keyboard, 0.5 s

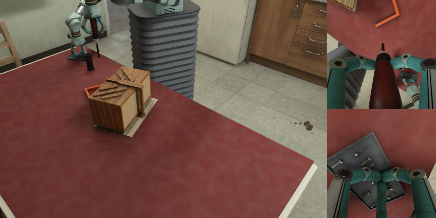R -577 831 1697, 1 99 11, 92 -5 39, 1, tips 0 -9 130, 7 4 131, -7 4 130. L -361 540 1361, 0 100 -2, -85 -1 -52, 27, tips 0 26 132, 17 -9 131, -17 -9 131. Base. Camera 835, 0 61 79, 100 1 0

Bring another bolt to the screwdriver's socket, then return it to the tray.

R> r17 x1 L> d1 x15
